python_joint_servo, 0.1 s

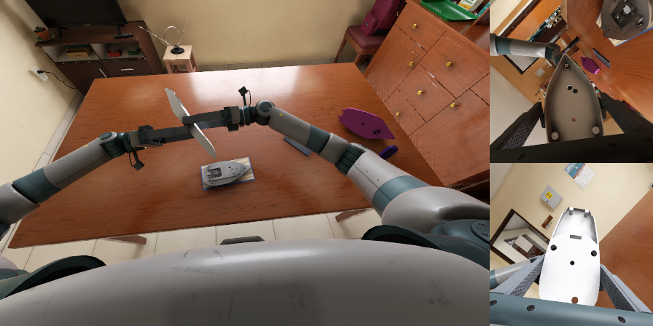R joints 44 23 -60 93 -53 41 -19, 559 138 239, -8 100 -2, 54 3 -84, 111. L joints 35 57 -58 101 -18 48 -49, 533 147 223, 9 -100 2, 54 3 -84, 122. Torso joints 745. Base. Camera 122 -5 694, 50 -5 -86, -9 -100 0
right.servo_j([0.771, 0.403, -1.042, 1.621, -0.927, 0.709, -0.323])
right.gripper.move(0.111)
left.servo_j([0.613, 0.997, -1.017, 1.758, -0.314, 0.836, -0.863])
left.gripper.move(0.122)
torso.move(0.745)
base.move(0.000, 0.000, 0.000)

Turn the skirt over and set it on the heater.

right.servo_j([0.770, 0.404, -1.042, 1.623, -0.927, 0.708, -0.324])
right.gripper.move(0.101)
left.servo_j([0.622, 1.071, -1.008, 1.755, -0.353, 0.879, -0.884])
